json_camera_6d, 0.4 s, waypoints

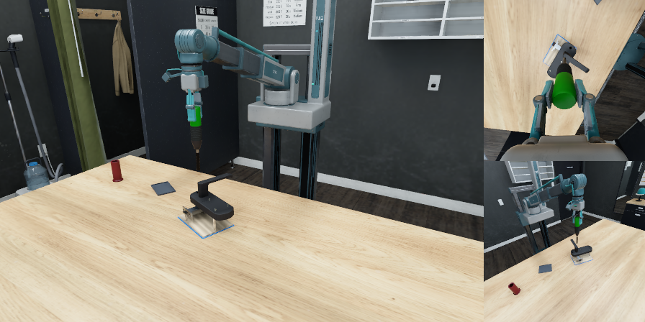R -153 -150 1080, 1 93 36, 29 -35 89, 37. Base. Camera 1378, -2 -93 -35
{"arm": {"position": [-0.153, -0.150, 1.080], "rotation": [-0.957, -0.091, 0.275, 0.289, -0.345, 0.893], "gripper": 0.037}, "base": [0.000, 0.000, 0.000]}

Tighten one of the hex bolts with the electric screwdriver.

{"arm": {"position": [-0.118, -0.084, 1.076], "rotation": [-0.957, -0.088, 0.275, 0.288, -0.346, 0.893], "gripper": 0.020}, "base": [0.000, 0.000, 0.000]}
